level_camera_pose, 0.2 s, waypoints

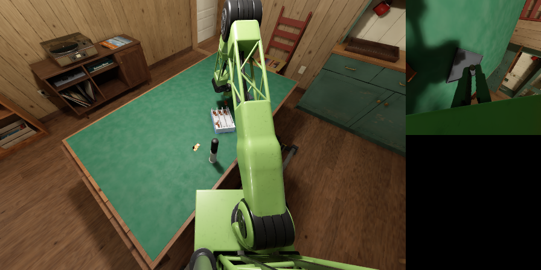R 269 730 963, 65 61 46, 18 -71 68, 10. Base. Head 0 54. Camera 790, 0 81 59, 100 0 0
R567683491565561546518429568010 B500500500 E500500

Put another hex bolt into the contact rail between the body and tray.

R565683490567563540539425554000 E501501
